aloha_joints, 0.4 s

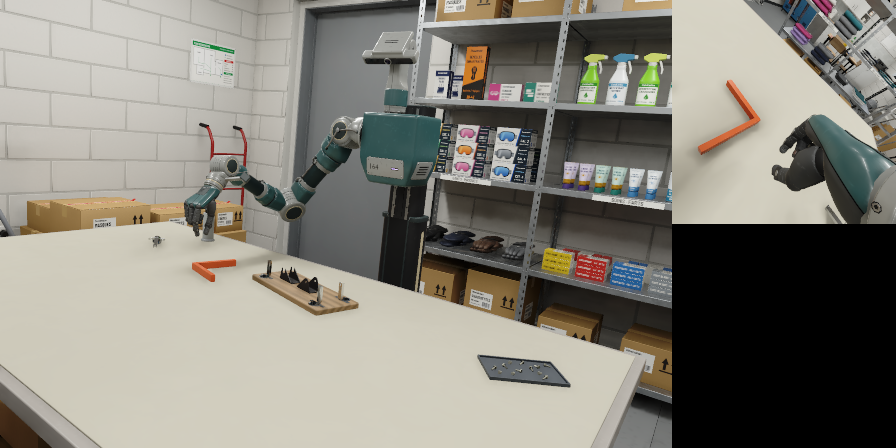R joints 6 35 15 107 44 -81 -10, 500 -359 90, 1 2 -100, 99 14 2, 10, tips 15 29 125, 15 65 126, 6 43 74, -10 40 66, -21 39 59. Torso joints 681. Base. Camera 1478 867 420, -79 -59 -18, -61 79 9
[0.097, 0.609, 0.268, 1.864, 0.768, -1.410, -0.166, 0.10, 0.015, 0.029, 0.125, 0.015, 0.065, 0.126, 0.006, 0.043, 0.074, -0.010, 0.040, 0.066, -0.021, 0.039, 0.059, 0.681, 0.000, 0.000, 0.000]

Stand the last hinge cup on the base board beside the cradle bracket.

[0.125, 0.613, 0.359, 1.756, 0.584, -1.403, 0.017, 0.11, 0.015, 0.029, 0.125, 0.015, 0.065, 0.126, 0.006, 0.043, 0.074, -0.010, 0.040, 0.065, -0.021, 0.039, 0.059, 0.681, 0.000, 0.000, 0.000]
